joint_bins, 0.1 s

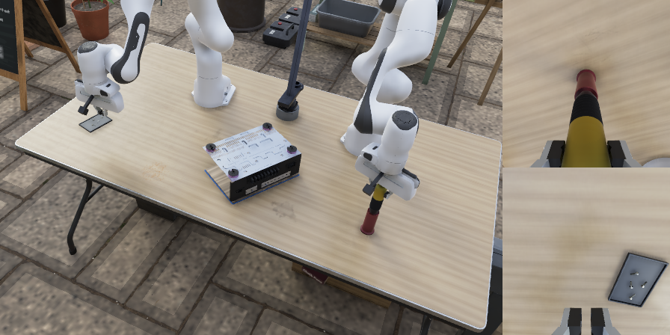R joints -25 13 -3 137 2 30 -31, 499 -597 123, 0 1 -100, 1 -100 -1, 8. L joints 33 -5 -51 146 -7 38 -32, 492 493 194, 0 0 -100, -34 -94 0, 37. Camera 1611 505 1215, -68 -28 -68, -42 91 5

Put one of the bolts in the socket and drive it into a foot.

122 133 126 124 131 126 119 29 128 128 128 128 128 128 128 0
